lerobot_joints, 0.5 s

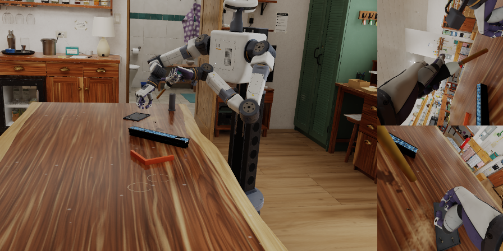R joints 44 56 -64 121 30 -71 66, 504 -212 61, 0 4 -100, 100 -2 -1, 3, tips 18 34 107, 18 60 108, 7 43 74, -10 41 66, -22 39 59. L joints 34 19 -63 130 -28 -76 16, 510 0 233, 82 20 -54, -52 66 -54, 0, tips 66 -95 78, 21 -32 81, 6 -27 66, -11 -25 59, -27 -27 54. Torso joints 665. Base. Camera 1687 1488 574, -64 -72 -28, -76 65 5
{"right_j1.pos": 43.5, "right_j2.pos": 55.9, "right_j3.pos": -63.8, "right_j4.pos": 120.7, "right_j5.pos": 29.6, "right_j6.pos": -71.0, "right_j7.pos": 65.9, "right_grip.pos": 3, "right_thumb_x.pos": 17.7, "right_thumb_y.pos": 34.0, "right_thumb_z.pos": 106.7, "right_index_x.pos": 18.5, "right_index_y.pos": 59.9, "right_index_z.pos": 107.9, "right_middle_x.pos": 6.6, "right_middle_y.pos": 43.4, "right_middle_z.pos": 74.1, "right_ring_x.pos": -10.1, "right_ring_y.pos": 40.7, "right_ring_z.pos": 65.5, "right_little_x.pos": -21.7, "right_little_y.pos": 39.4, "right_little_z.pos": 59.2, "left_j1.pos": 33.8, "left_j2.pos": 19.4, "left_j3.pos": -62.6, "left_j4.pos": 130.0, "left_j5.pos": -28.1, "left_j6.pos": -76.5, "left_j7.pos": 15.9, "left_grip.pos": 0, "left_thumb_x.pos": 66.4, "left_thumb_y.pos": -95.5, "left_thumb_z.pos": 78.1, "left_index_x.pos": 21.3, "left_index_y.pos": -32.0, "left_index_z.pos": 80.5, "left_middle_x.pos": 5.6, "left_middle_y.pos": -26.9, "left_middle_z.pos": 66.3, "left_ring_x.pos": -10.9, "left_ring_y.pos": -25.5, "left_ring_z.pos": 58.9, "left_little_x.pos": -26.8, "left_little_y.pos": -27.1, "left_little_z.pos": 54.3, "t1.pos": 665.4, "forward.pos": 0.0, "left.pos": 0.0, "turn_left.pos": 0.0}

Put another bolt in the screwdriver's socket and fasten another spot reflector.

{"right_j1.pos": 44.5, "right_j2.pos": 55.8, "right_j3.pos": -66.1, "right_j4.pos": 120.0, "right_j5.pos": 28.4, "right_j6.pos": -71.3, "right_j7.pos": 65.9, "right_grip.pos": 2, "right_thumb_x.pos": 17.6, "right_thumb_y.pos": 34.5, "right_thumb_z.pos": 106.9, "right_index_x.pos": 18.5, "right_index_y.pos": 59.9, "right_index_z.pos": 107.9, "right_middle_x.pos": 5.8, "right_middle_y.pos": 43.6, "right_middle_z.pos": 73.7, "right_ring_x.pos": -10.1, "right_ring_y.pos": 40.6, "right_ring_z.pos": 65.2, "right_little_x.pos": -21.5, "right_little_y.pos": 39.4, "right_little_z.pos": 59.3, "left_j1.pos": 29.8, "left_j2.pos": 20.5, "left_j3.pos": -64.1, "left_j4.pos": 127.2, "left_j5.pos": -33.1, "left_j6.pos": -72.5, "left_j7.pos": 19.9, "left_grip.pos": 0, "left_thumb_x.pos": 64.5, "left_thumb_y.pos": -95.2, "left_thumb_z.pos": 80.0, "left_index_x.pos": 21.6, "left_index_y.pos": -31.2, "left_index_z.pos": 75.6, "left_middle_x.pos": 5.2, "left_middle_y.pos": -30.1, "left_middle_z.pos": 60.9, "left_ring_x.pos": -11.6, "left_ring_y.pos": -28.9, "left_ring_z.pos": 55.3, "left_little_x.pos": -26.2, "left_little_y.pos": -27.7, "left_little_z.pos": 53.1, "t1.pos": 665.4, "forward.pos": 0.0, "left.pos": 0.0, "turn_left.pos": 0.0}
